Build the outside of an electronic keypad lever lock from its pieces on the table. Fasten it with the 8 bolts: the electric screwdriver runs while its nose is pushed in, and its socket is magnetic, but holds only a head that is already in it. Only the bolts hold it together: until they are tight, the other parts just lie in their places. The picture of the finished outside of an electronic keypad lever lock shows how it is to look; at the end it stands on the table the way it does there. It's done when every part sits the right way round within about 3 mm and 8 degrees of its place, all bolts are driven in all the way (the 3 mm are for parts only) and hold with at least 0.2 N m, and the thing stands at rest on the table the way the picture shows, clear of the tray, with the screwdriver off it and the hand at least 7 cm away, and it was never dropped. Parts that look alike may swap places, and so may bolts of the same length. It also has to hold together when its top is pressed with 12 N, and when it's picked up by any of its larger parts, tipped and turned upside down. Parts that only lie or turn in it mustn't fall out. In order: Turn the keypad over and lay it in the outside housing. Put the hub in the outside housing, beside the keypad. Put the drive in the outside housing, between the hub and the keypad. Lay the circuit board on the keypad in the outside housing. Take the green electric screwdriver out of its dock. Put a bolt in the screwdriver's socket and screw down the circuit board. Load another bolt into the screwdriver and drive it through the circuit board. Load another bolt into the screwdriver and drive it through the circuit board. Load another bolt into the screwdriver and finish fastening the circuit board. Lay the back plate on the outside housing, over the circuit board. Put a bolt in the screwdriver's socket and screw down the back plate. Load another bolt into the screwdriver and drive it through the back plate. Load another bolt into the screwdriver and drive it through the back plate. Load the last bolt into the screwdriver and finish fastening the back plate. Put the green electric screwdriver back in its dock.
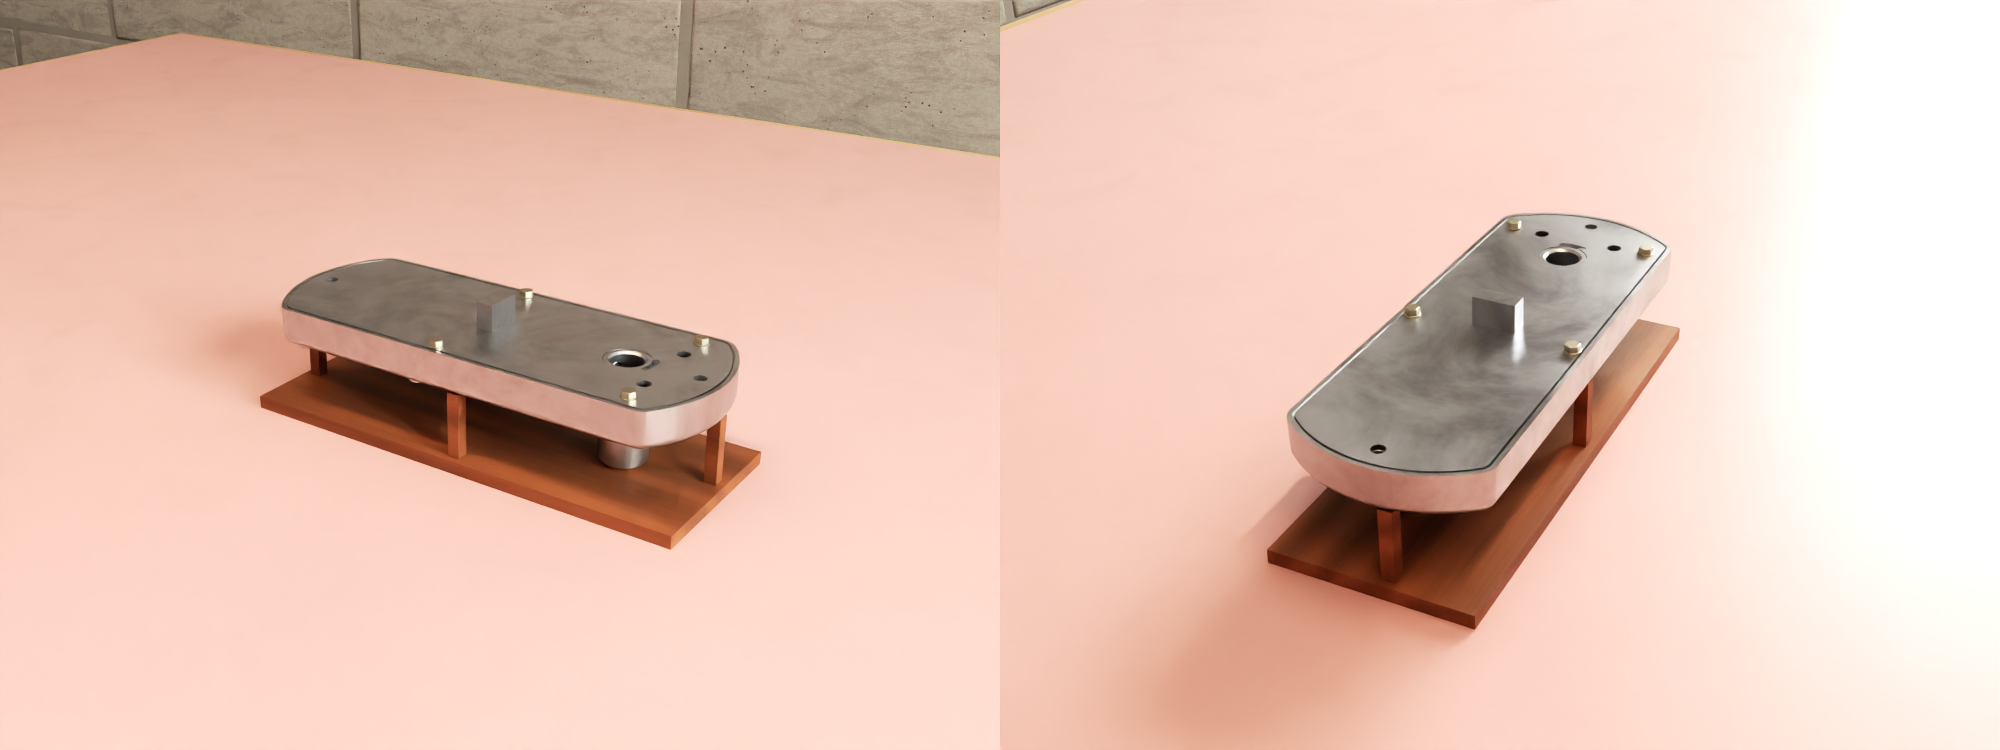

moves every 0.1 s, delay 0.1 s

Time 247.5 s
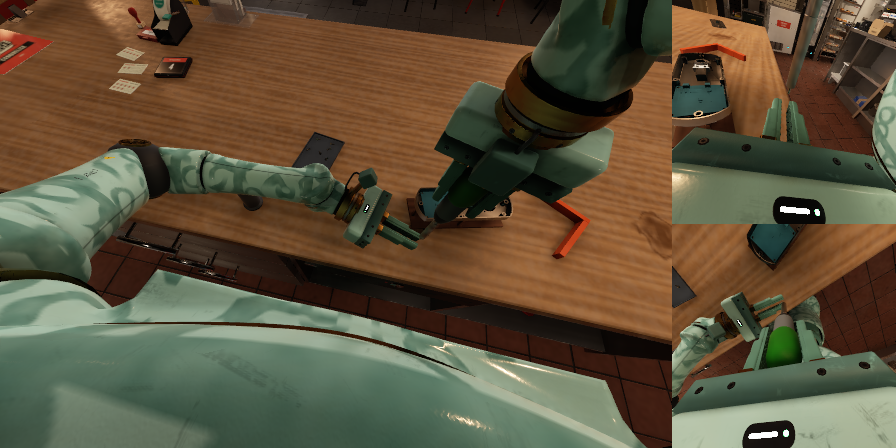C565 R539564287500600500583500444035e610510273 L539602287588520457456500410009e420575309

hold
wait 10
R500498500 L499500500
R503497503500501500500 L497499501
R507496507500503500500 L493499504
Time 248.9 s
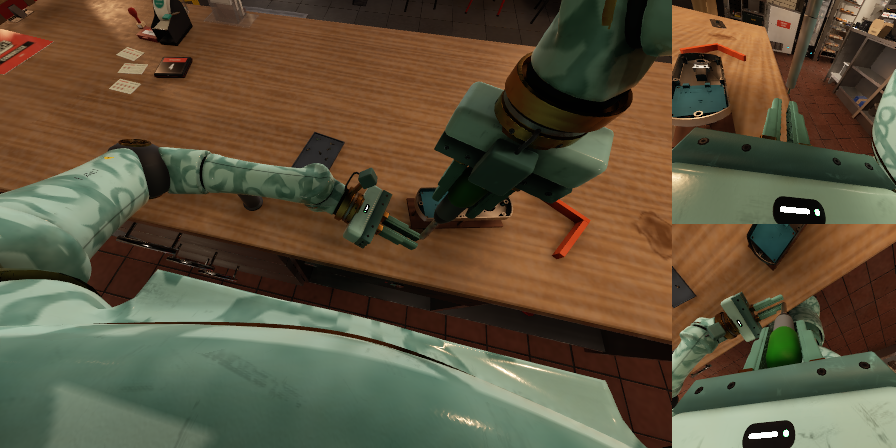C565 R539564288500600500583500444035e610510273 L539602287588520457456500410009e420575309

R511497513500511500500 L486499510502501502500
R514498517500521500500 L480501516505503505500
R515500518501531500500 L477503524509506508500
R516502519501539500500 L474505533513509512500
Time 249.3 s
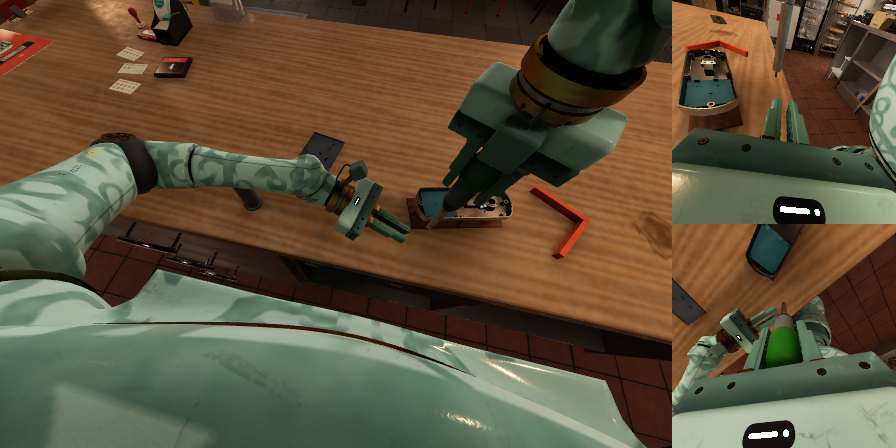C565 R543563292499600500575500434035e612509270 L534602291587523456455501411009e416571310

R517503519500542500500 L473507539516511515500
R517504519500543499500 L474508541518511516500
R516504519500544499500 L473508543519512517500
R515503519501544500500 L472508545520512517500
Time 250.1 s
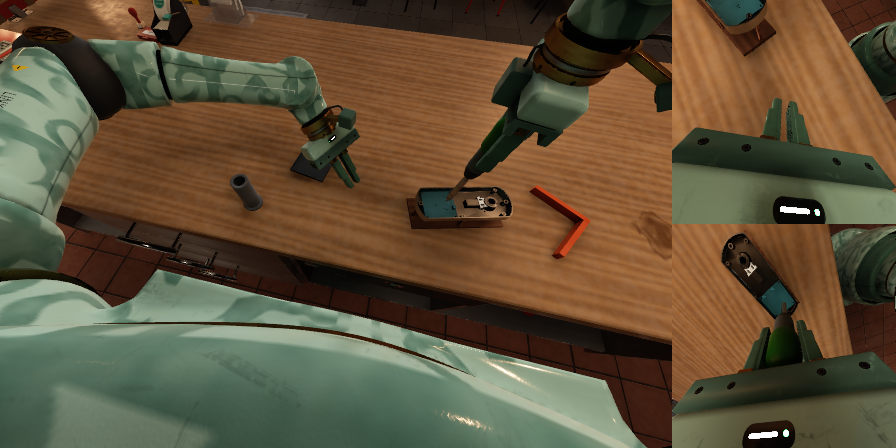C565 R557568309500600500458500409035e614504265 L511608325550576460426514434009e420543321

R514506517501536500500 L472506546520512517500
R512508514500528500500 L473506546519512517500
R509511511500518500500 L474506544519511517500
R506513508500508500500 L477506538517510514500
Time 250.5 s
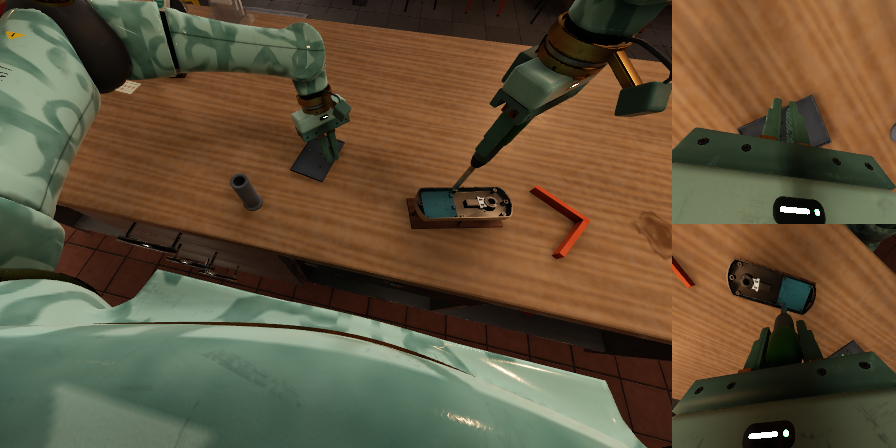C565 R565571318500600500412500453035e613503266 L497611349519596481411508455009e428536323

R504511504 L483508529513508510500
R502508502 L489511519508505507500
R501504500 L495511509504502504500
R500501499 L498508502502501502500
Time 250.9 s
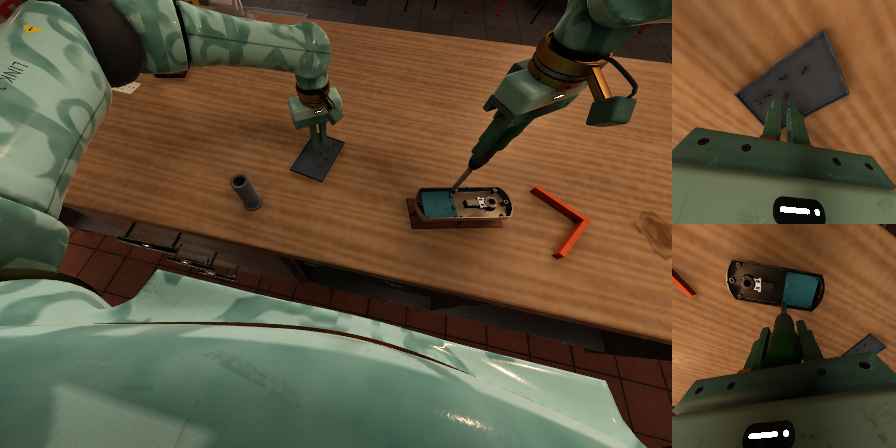C565 R567577321500600500408500460035e613506268 L489615362502600498406501467009e432536324

L499505500
L500502499501500500500
hold
hold
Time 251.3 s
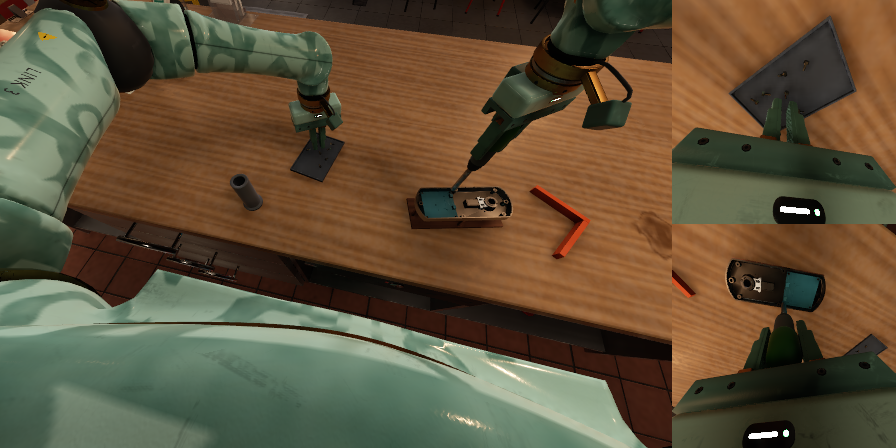C565 R567578321500600500409500460035e613506268 L488618362500600500405500467009e433537324

hold
hold
hold
hold
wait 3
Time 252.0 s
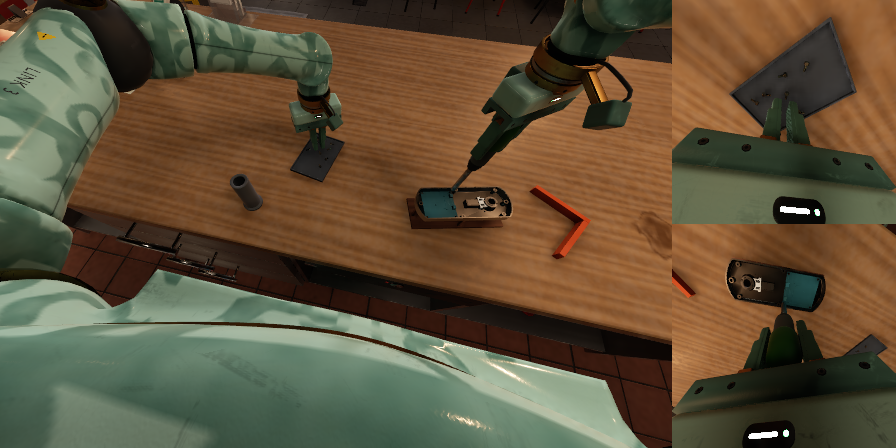C565 R567578321500600500409500460035e613506268 L489618362500600500406500467009e433537324

hold
hold
hold
hold
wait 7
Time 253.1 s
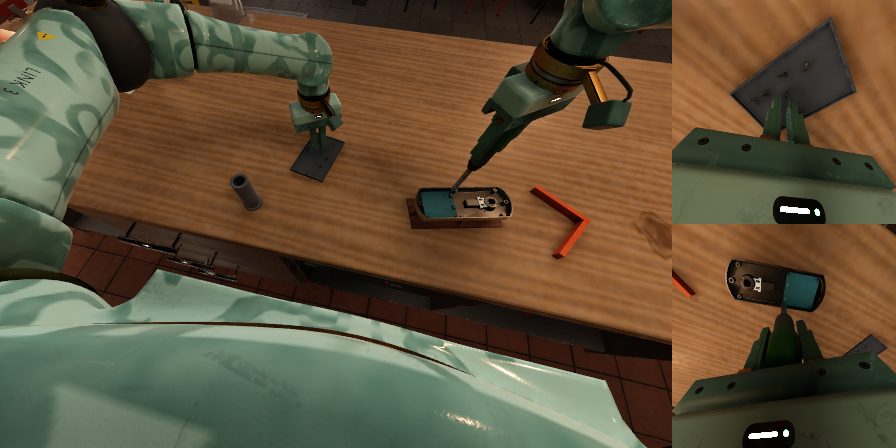C565 R567578321500600500409500460035e613506268 L489618362500600500406500467009e433537324

hold
hold
hold
hold
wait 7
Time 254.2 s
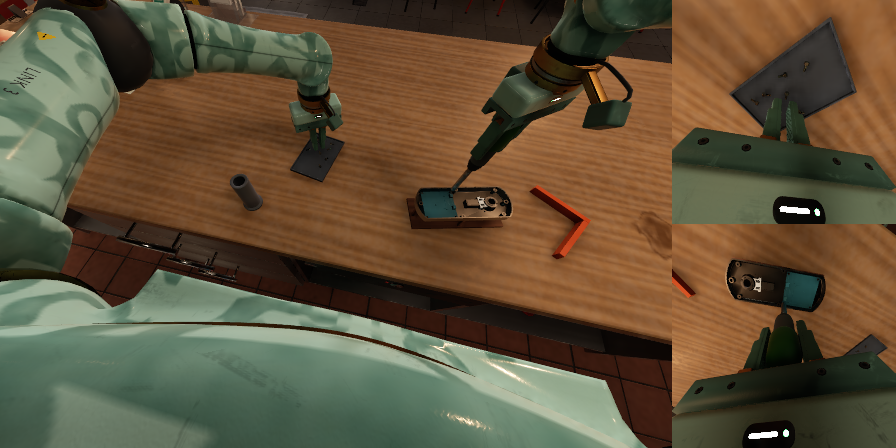C565 R567578321500600500409500460035e613506268 L489618362500600500406500467009e433537324

hold
hold
hold
hold
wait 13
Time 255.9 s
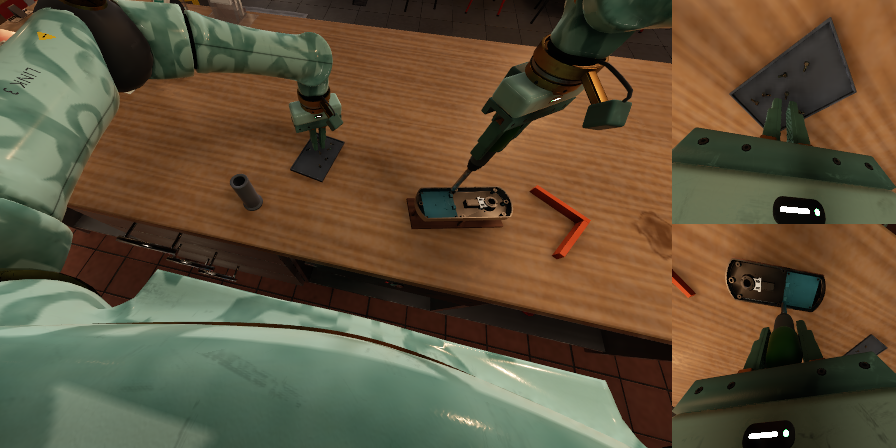C565 R567578321500600500409500460035e613506268 L489618362500600500406500467009e433537324

hold
R500499499500501500500 L499501500500499500500e502497500
R500500499 L499503500
R500501500 L499504499500499500500
R500501500501500499500 L499506499500499500500
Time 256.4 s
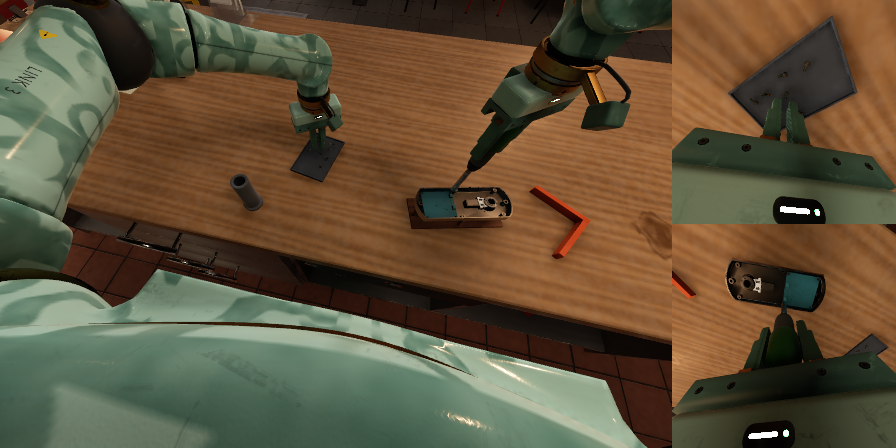C565 R567578321500600500408500460035e613507268 L488619363500600500406500466009e433537324

R499500499 L500505499500499500500
R499500499500500500500 L500504499
R500500499 L499502500
R500501499 L499501500500500500491
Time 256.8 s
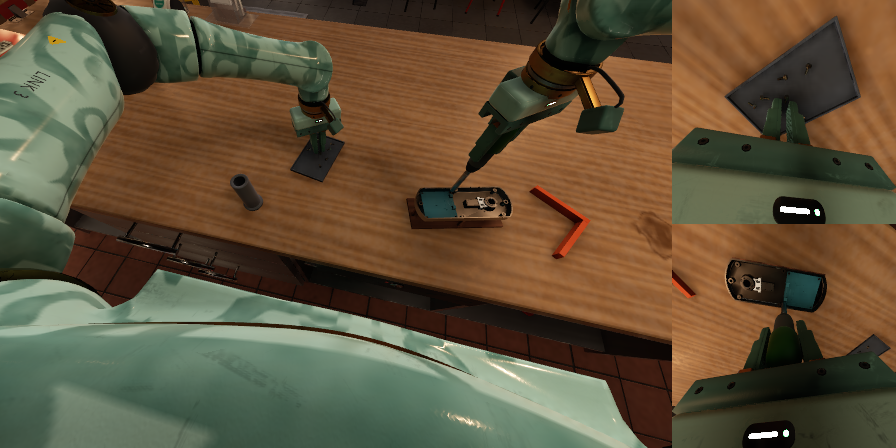C565 R567579321500600500408501460035e613507268 L488621362500600500406500465009e434538324

hold
R500501499
hold
R500502500
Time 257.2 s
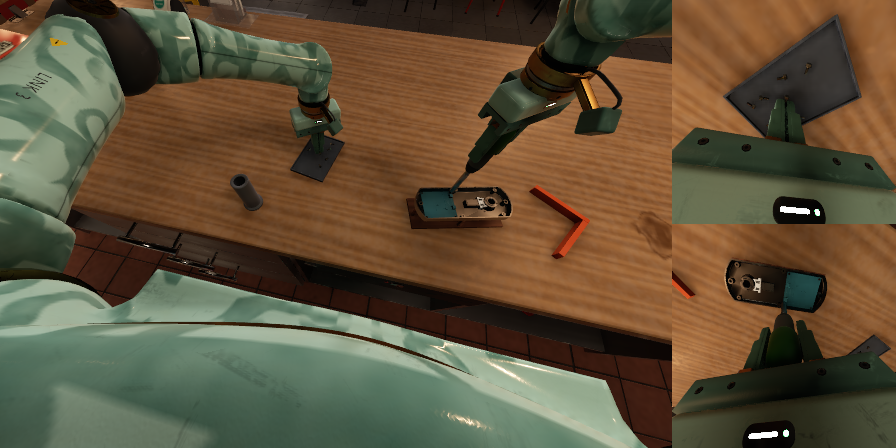C565 R567579321500600501408500460035e614507268 L488622363500600500406500465002e434538324

hold
hold
hold
R500501499
hold
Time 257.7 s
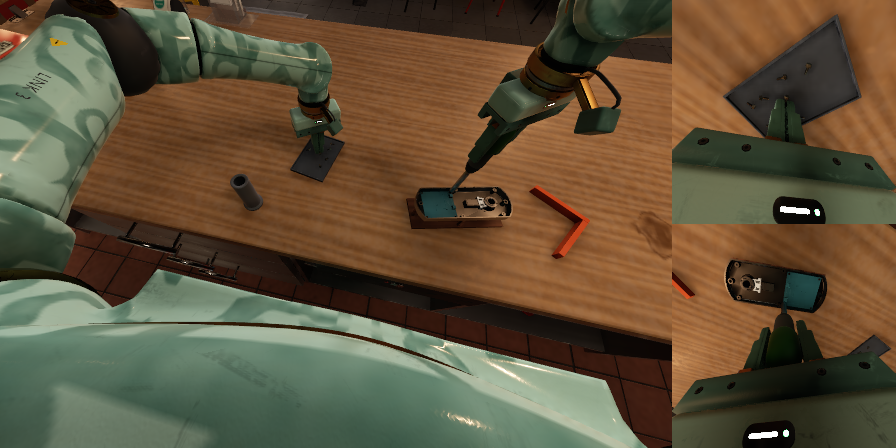C565 R567580321500600500408500460035e613507268 L488622363500600500406500465002e434538324

hold
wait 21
R500499499
R500497500
R499496500
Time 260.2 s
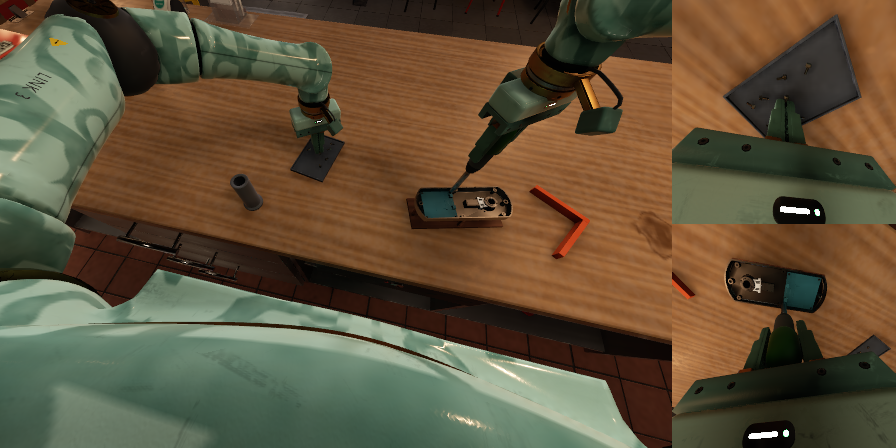C565 R567579321500600500408500460035e613507268 L488622363500600500406500465002e434538324

R498497500
hold
hold
R500500499
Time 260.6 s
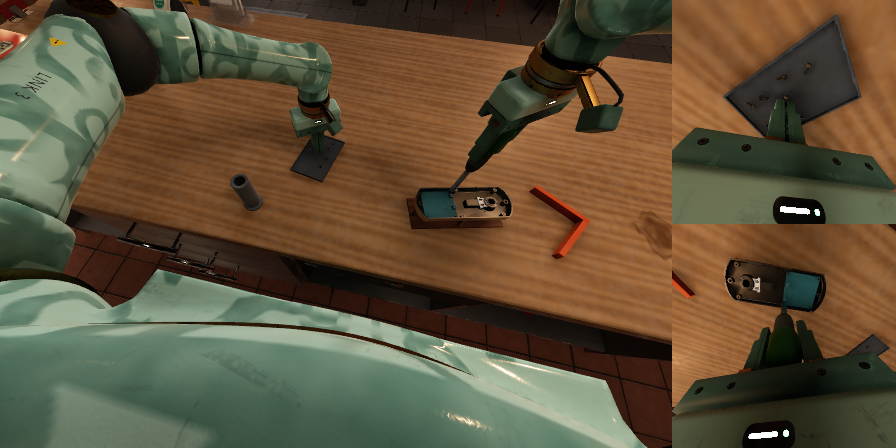C565 R567579321500600500408500460035e613507268 L488622363500600500406500465002e434538324

R500501499
R500501499
hold
R500500500
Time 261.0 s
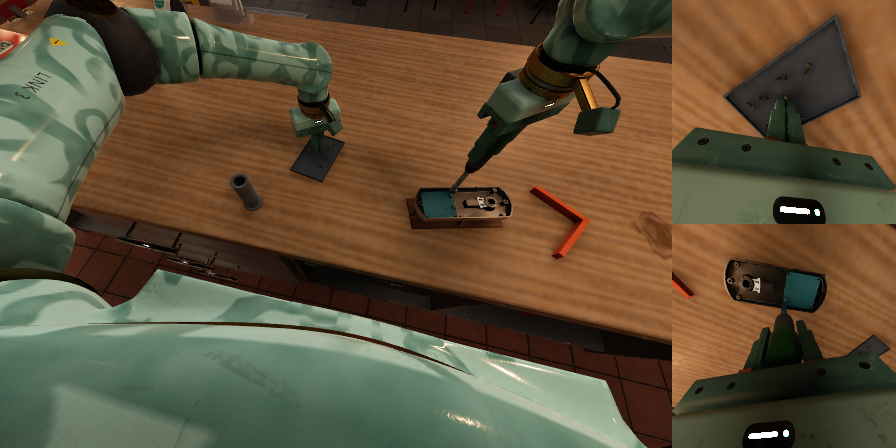C565 R567580321500600500408500460035e613507268 L488622363500600500406500465002e434538324

R500500500
hold
hold
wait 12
R499500499
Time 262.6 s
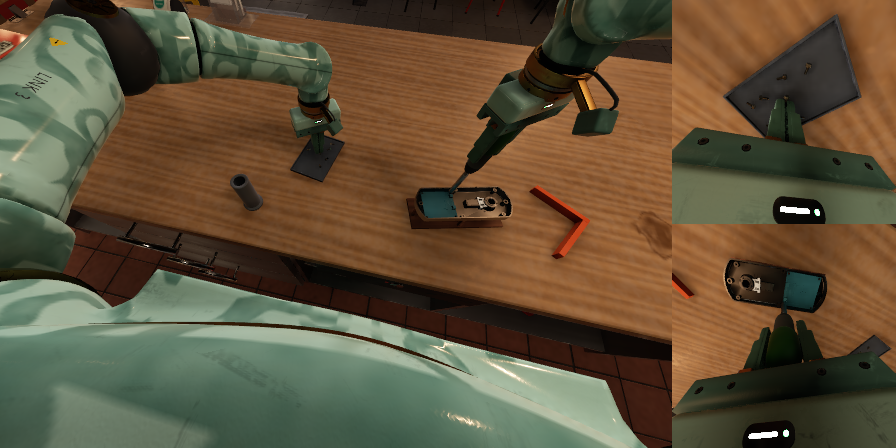C565 R567580321500600500408500460035e613508268 L488622363500600500406500465002e434538324

R499501499
R499501499
R499500499
hold
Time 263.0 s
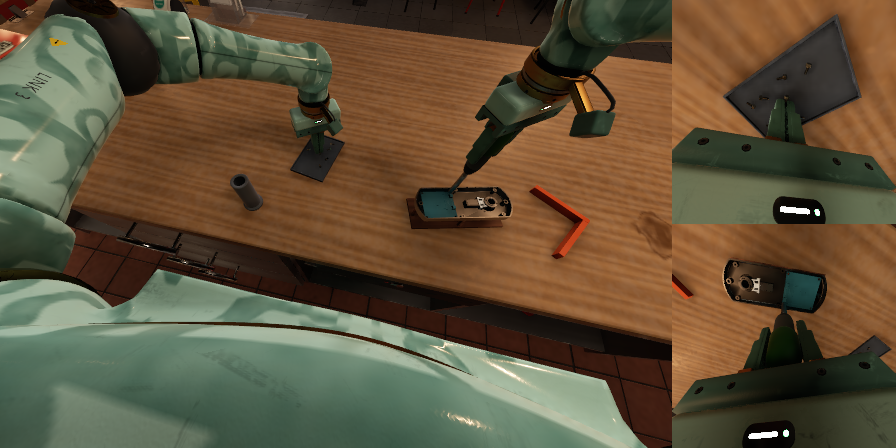C565 R566580321500600500408501460035e613508269 L488622363500600500406500465002e434538324

R501500500
R502500500
R502499500
hold
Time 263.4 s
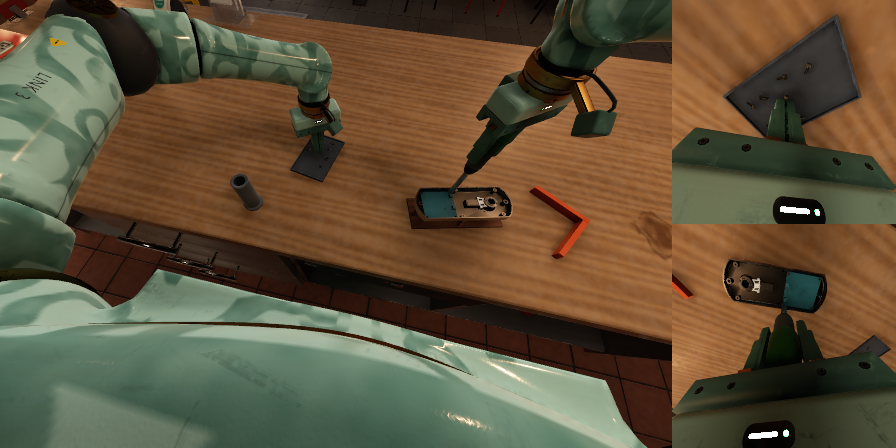C565 R567580321500600500408500460035e614508269 L488622363500600500406500465002e434538324

R500500498
R499499498
R499499500
R499500502
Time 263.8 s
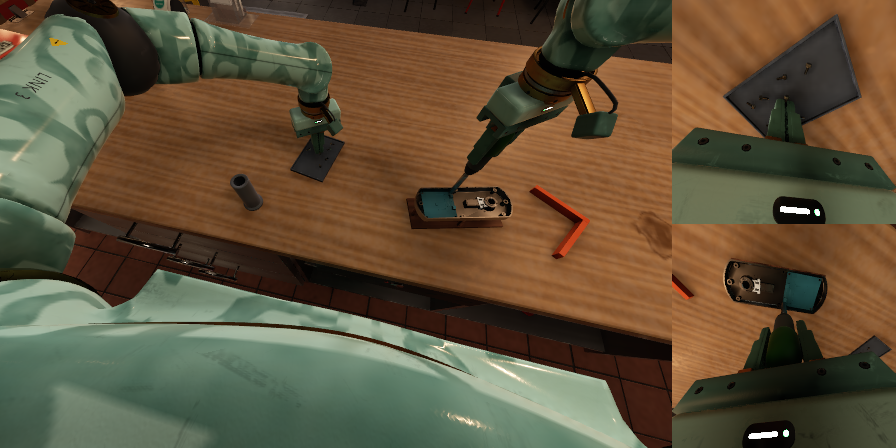C565 R567580321500600500408500460035e614508268 L488622363500600500406500465002e434538324

hold
R499499500
R500499499
hold
hold
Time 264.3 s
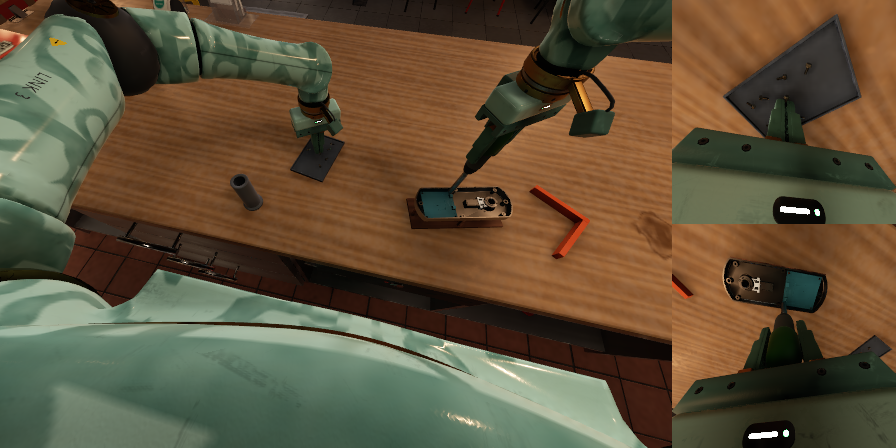C565 R567581321500600500408500460035e613508269 L488622363500600500406500465002e434538324

R500499499
hold
Re505513500
hold
R500501500
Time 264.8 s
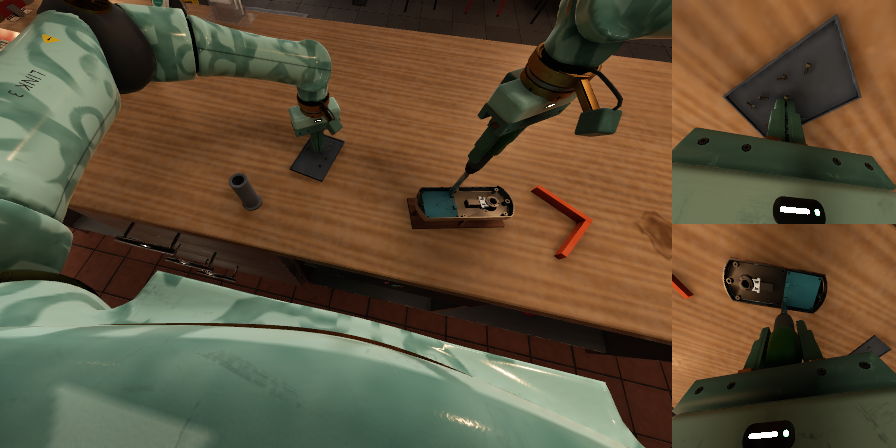C565 R566578320500600501408501460035e614508268 L488619362500600500406500465002e433536324

hold
R500501499
hold
hold
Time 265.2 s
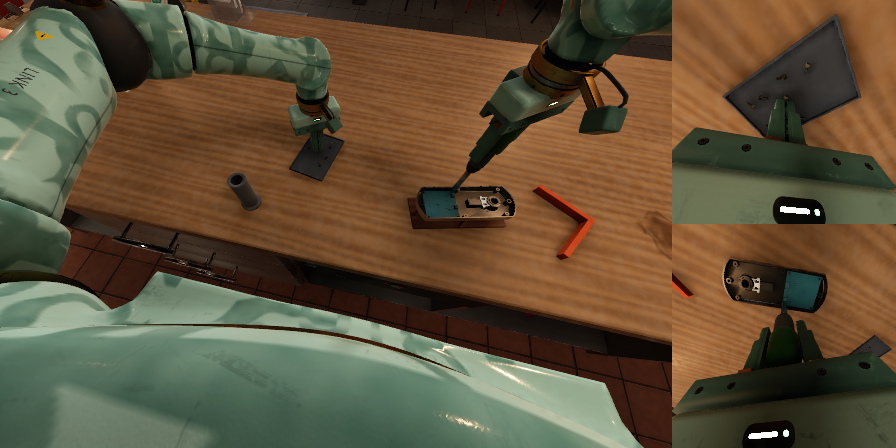C565 R566578320500600501408500460035e614509268 L488619361500600500406500465002e433537324

hold
R500502499
L501498500
L501494500
R500502499 L501487499500500499500
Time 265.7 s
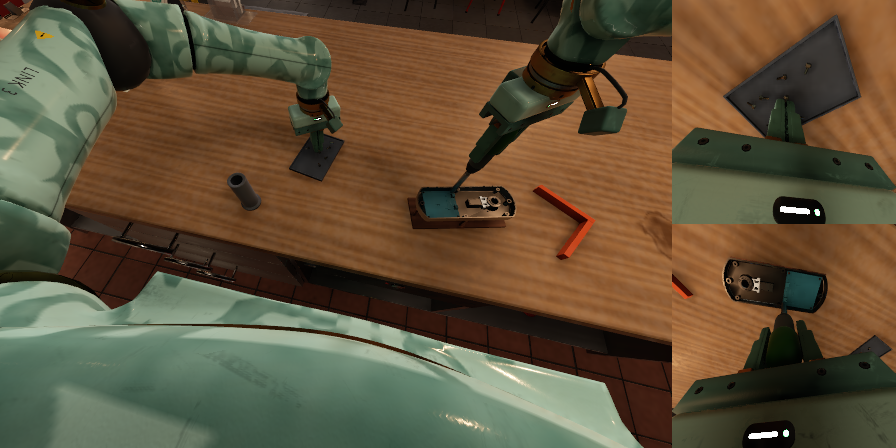C565 R566578320500600501408500460035e614509268 L488619361500600500406500465002e433537324

L501481497
L506480491497498496500
R500502499 L513482482494496492500
L521487471491495487500
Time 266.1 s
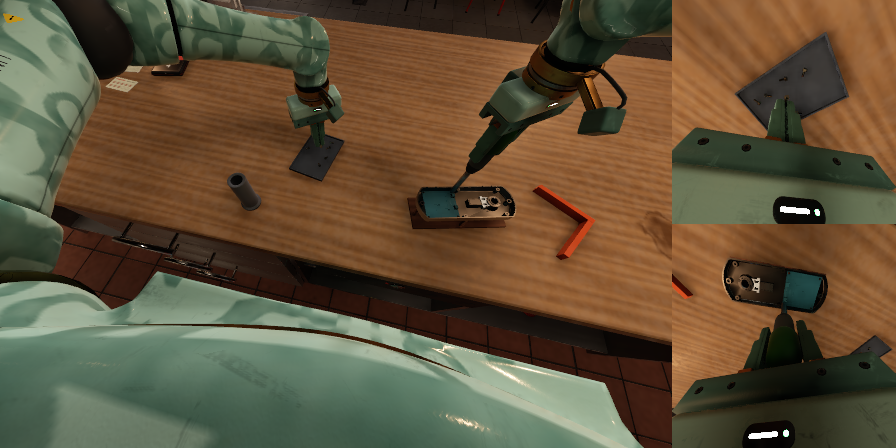C565 R566578320500600501408501460035e614509268 L489612360503600498407502464002e430533323

L526492462488494483500
R500503500 L530495456486493480500
L532495455485493479500
L533495454485493479500
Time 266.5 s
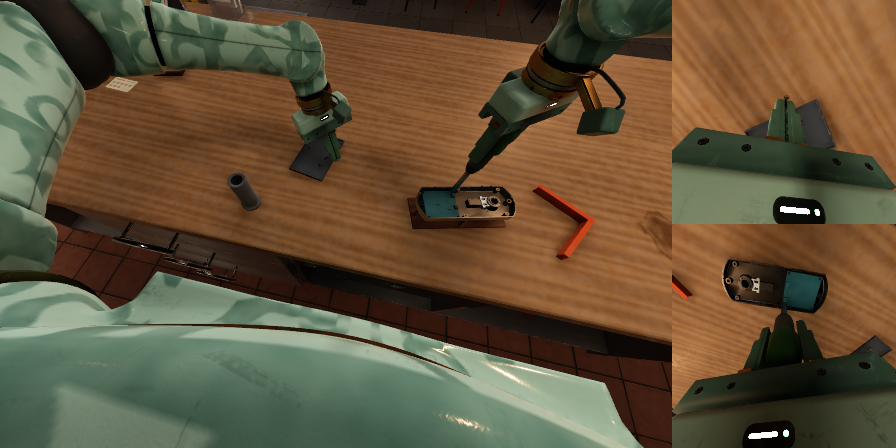C565 R566579320500600500408500460035e614509268 L502608341531593482414519452002e423535322

R500502499 L533495455485493479500
L533495456485492478500
L532494456485492478500e488529491
L531493456485492478500
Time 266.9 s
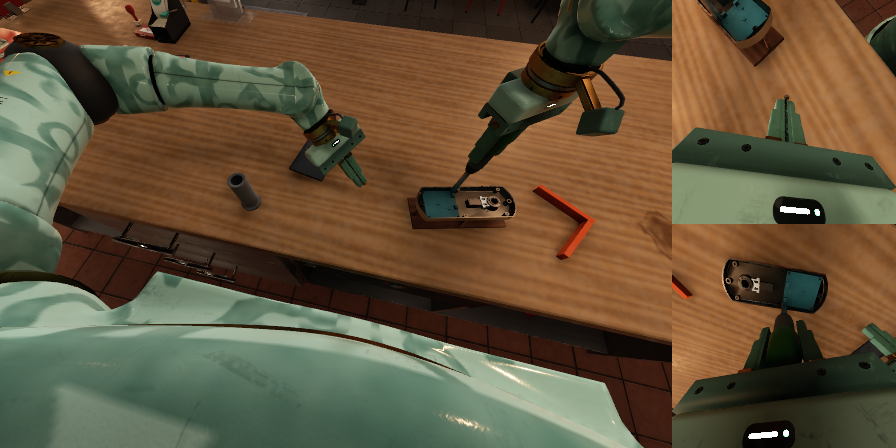C565 R566579320500600501408501460035e614509268 L517605322561573468429532437002e417545319

L531493456485492478500
L530492457485492479500
L529492458486492479500
L526492463488493481500
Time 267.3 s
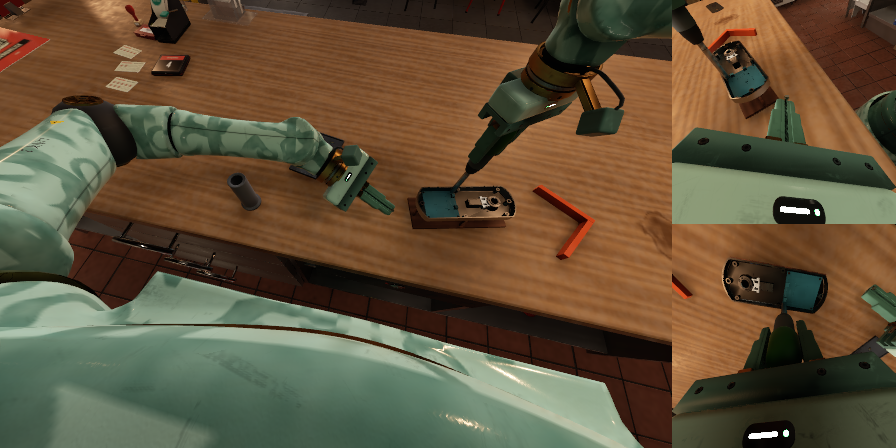C565 R566579320500600500408501460035e614509268 L530602303583542464448536422002e414560314

L521493470490495485500
R500503499 L514494480493496490500
L507496489496498494500
L503497495
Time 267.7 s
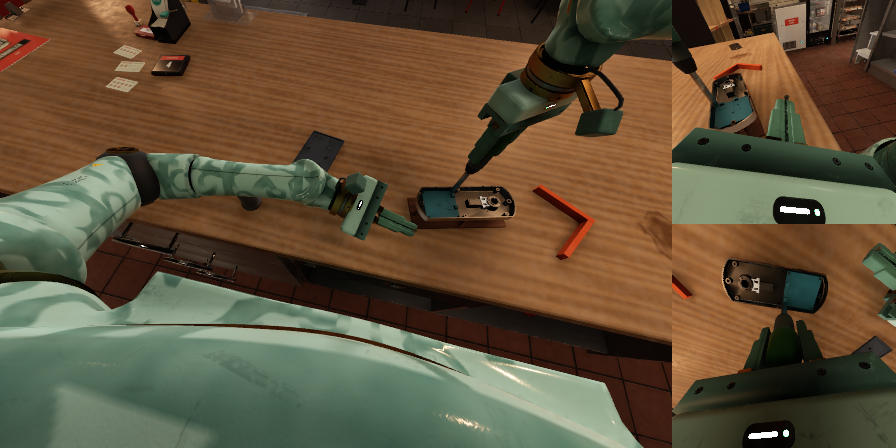C565 R566579320500600501408501460035e614509268 L538599292592520466461534415002e416576307

hold
L500499500
hold
hold
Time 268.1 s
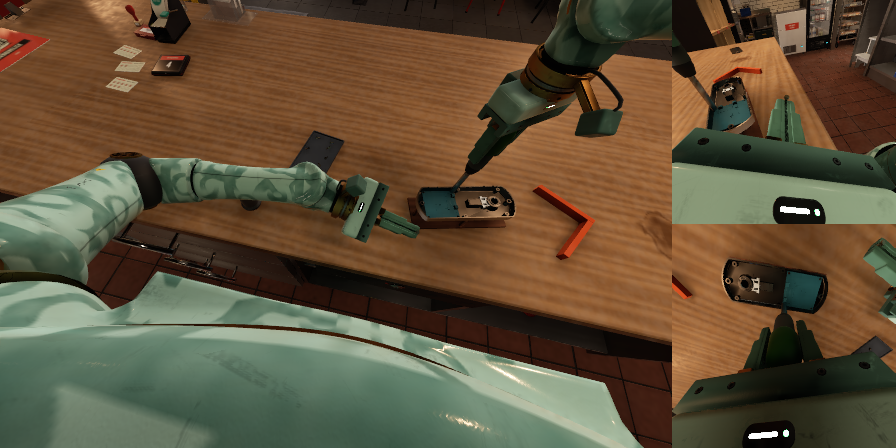C565 R566579320500600501408501460035e614509268 L538599291592519466461534414002e416578305

R500503500
hold
hold
R500502499
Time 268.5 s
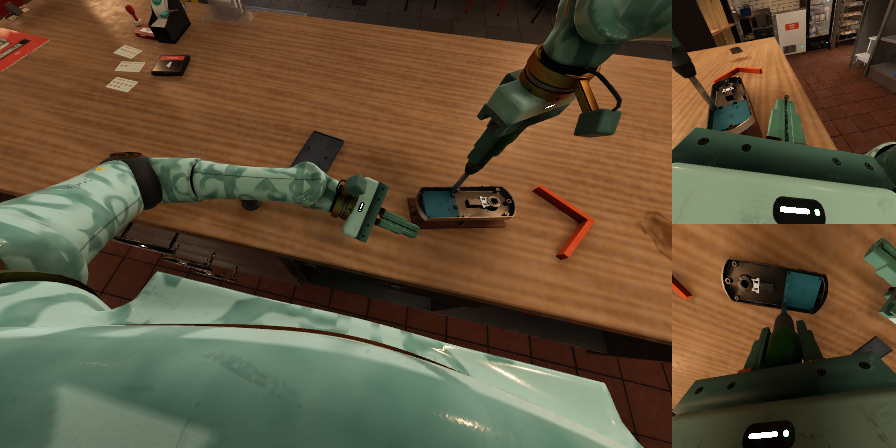C565 R566579320500600500408501460035e614509268 L538599291592519466461534414002e416578305

hold
hold
hold
R500503499
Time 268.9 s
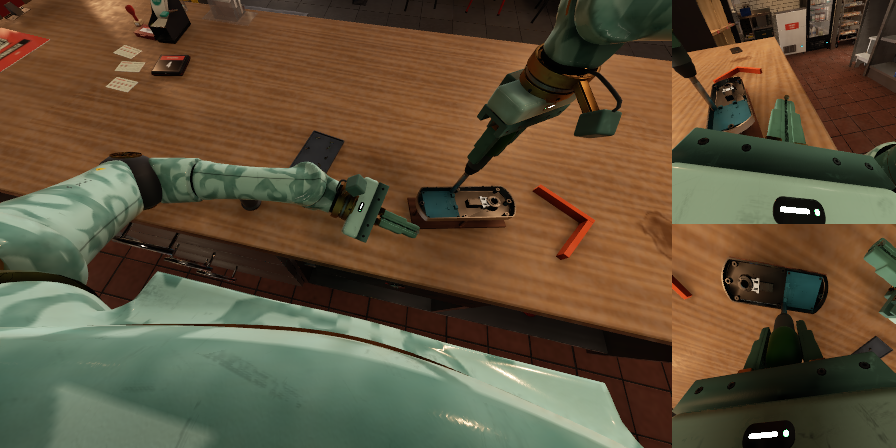C565 R566579320500600501408501460035e614509268 L538599291592519466461534414002e416578305

hold
hold
L500500500
hold
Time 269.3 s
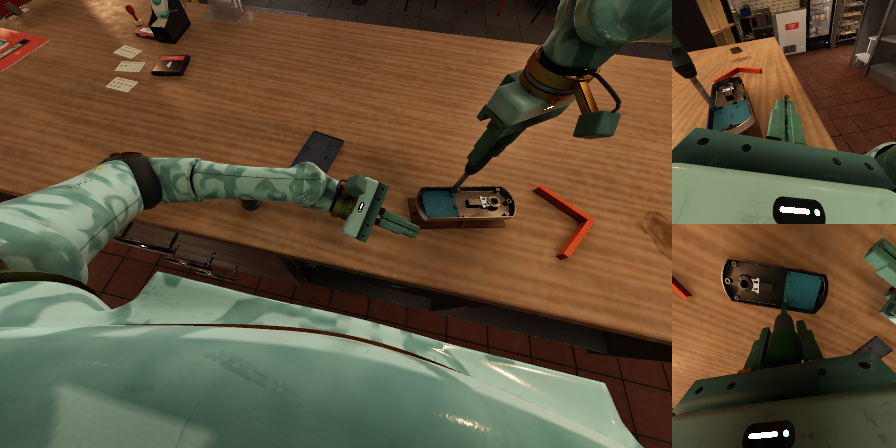C565 R566579320500600501408501460035e614509268 L538599291592519466461534414002e416578305

hold
hold
R500503500
hold
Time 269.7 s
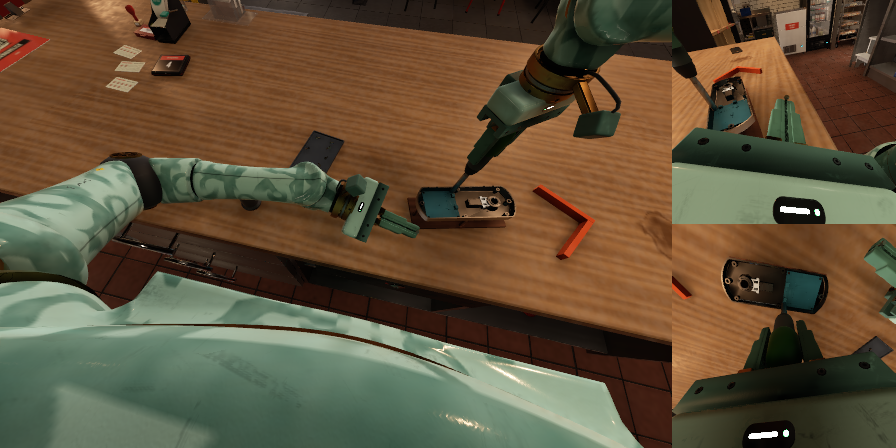C565 R566580320500600501408501460035e614510268 L538599291592519466461534414002e416578305

hold
hold
hold
hold
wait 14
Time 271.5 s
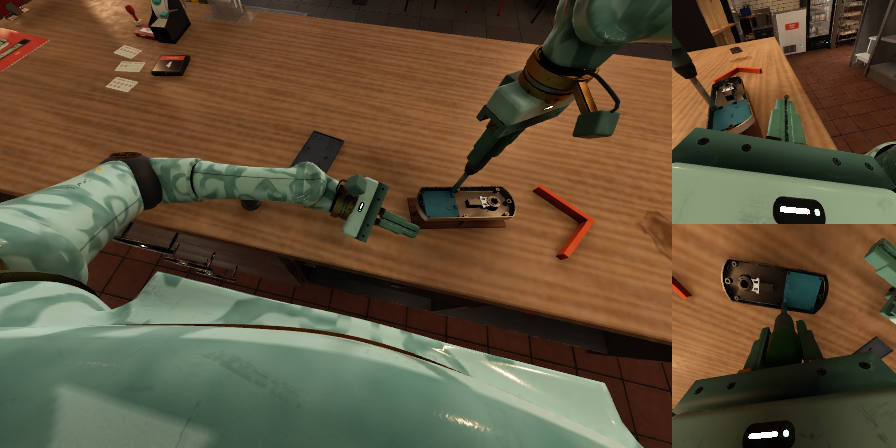C565 R566580320500600500408501460035e614510268 L538599291592519466461534414002e416578305

hold
hold
R500502499
R500501499500499500500
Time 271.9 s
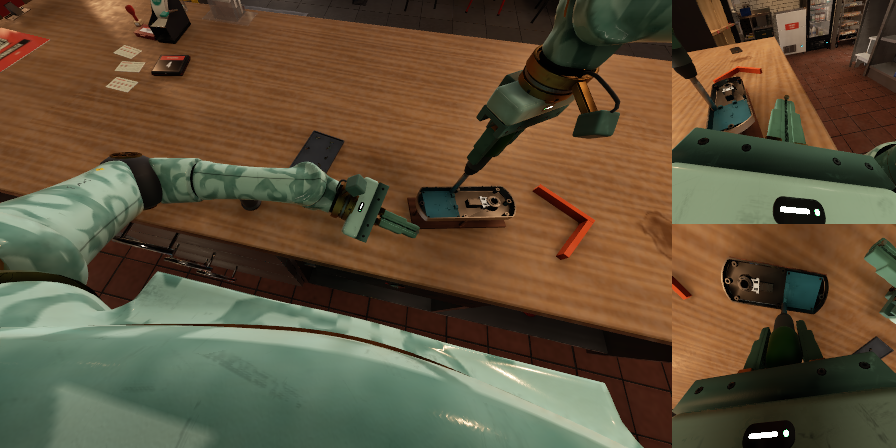C565 R566580320500600500408501460035e614510268 L538599291592519466461534414002e416578305

R500499499500498500500
R500498500500498500500
R500498500500498500500
R500498499
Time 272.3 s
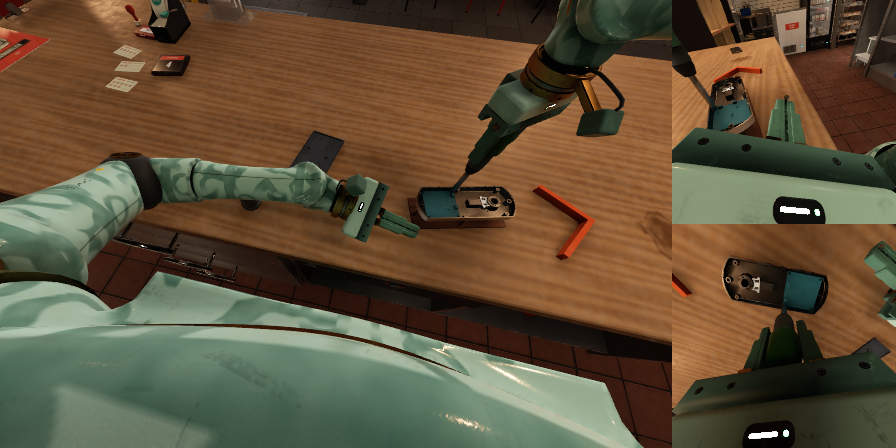C565 R566579320501600501409501459035e614509268 L538599291592519466461534414002e416578305

R500497499
R500496499
R500495500
hold
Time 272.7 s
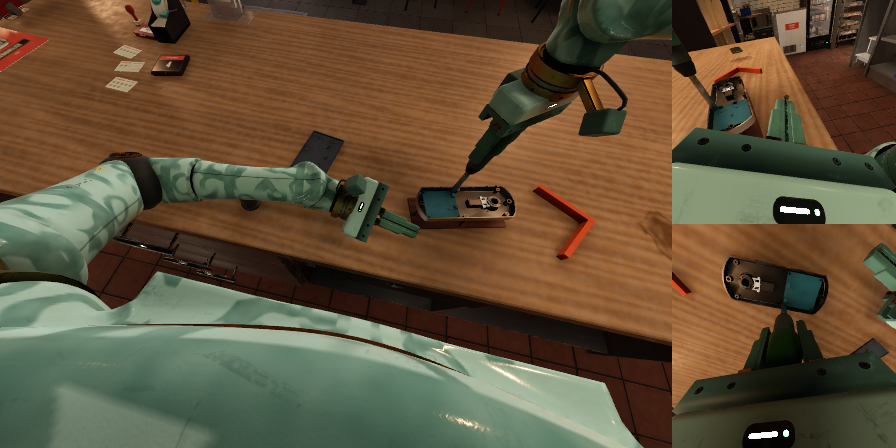C565 R566579320500600501410501457035e615509268 L538599291592519466461534414002e416578305

R499497499
hold
R500499499
hold
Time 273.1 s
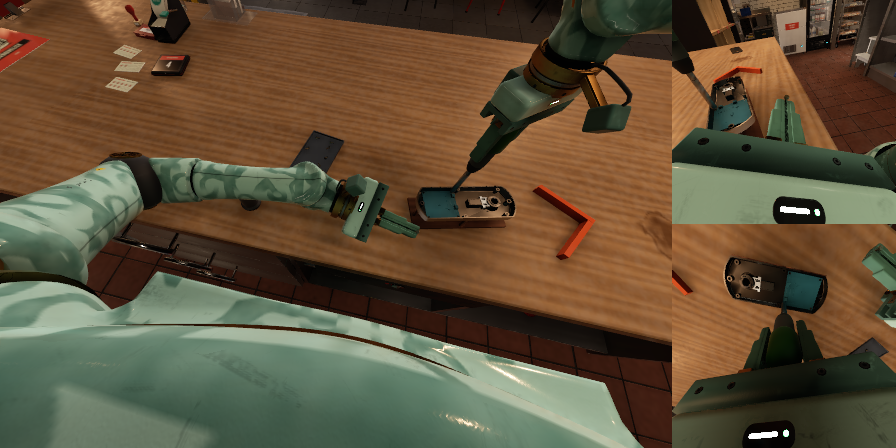C565 R566578320501600501410501457035e614509268 L538599291592519466461534414002e416578305

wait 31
R500496499
R500492499
R499485499500498500500
R498479498500495500500
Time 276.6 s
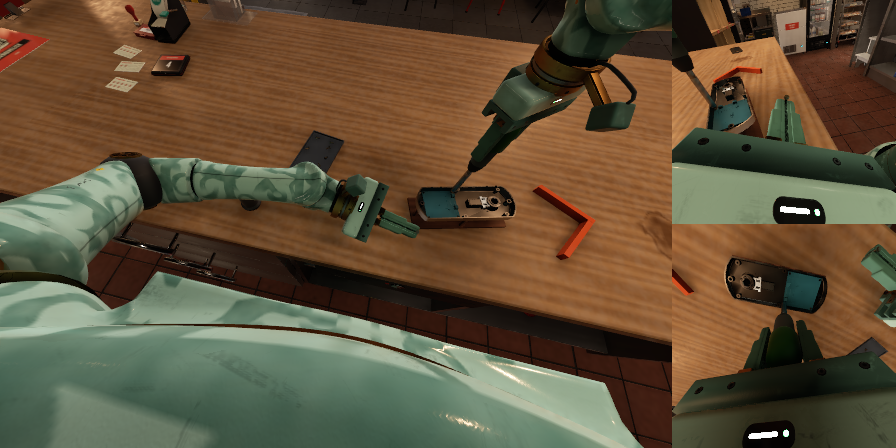C565 R566577320500600501410501457035e614508267 L538599291592519466461534414002e416578305

R495477495500488500500
R491480490500479500500
R487486486500470500500
R484491484500462500500
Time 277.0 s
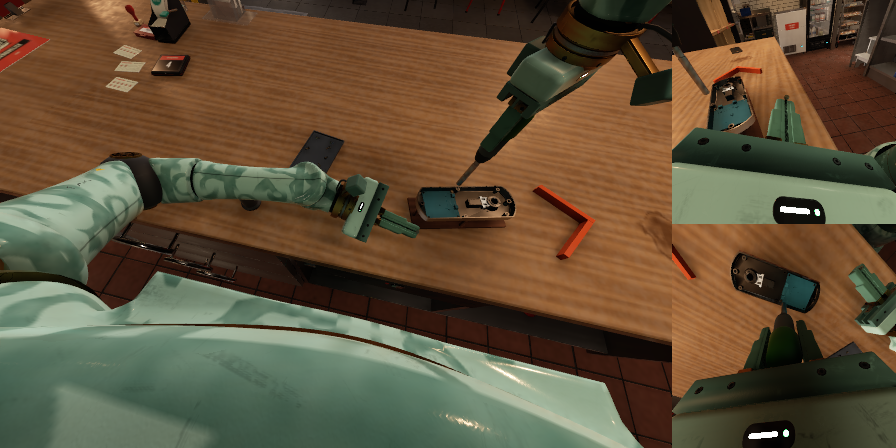C565 R564568318500600501419501441035e614505266 L538599291592519466461534414002e416578305

R483494483500458500500
R483494482499458500500
R483494482499459500500
R483494483500458500500
